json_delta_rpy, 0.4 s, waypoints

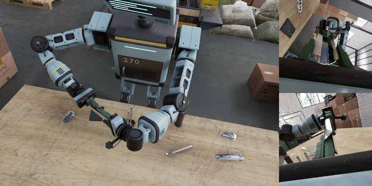R 424 -163 233, 57 81 17, 82 -55 -14, 0. L 497 -95 247, -56 -81 -17, 0 -20 98, 54. Base. Camera 1119 129 1007, -73 -8 -67, -18 98 8

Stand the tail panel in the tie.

{"right": {"position": {"x": 0.1, "y": 0.0, "z": 0.2}, "grip": 0.09}, "left": {"position": {"x": 0.0, "y": 0.0, "z": -0.1}, "rotation": {"roll": 0.1, "pitch": 0.0, "yaw": -0.1}, "grip": 0.41}}
